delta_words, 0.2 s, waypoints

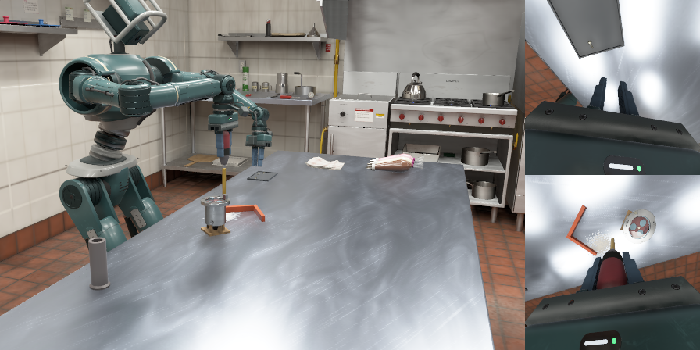R -116 317 1609, 1 100 -1, -43 0 -90, 36. L -15 471 2143, -4 97 -25, 71 -15 -69, 22. Base. Camera 553, 0 24 97, 100 -1 0

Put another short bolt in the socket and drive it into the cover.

R up 1 tipaway 0 close 36 L right 10 up 2 away 55 tipaway 6 ccw 14 tipleft 2 close 2
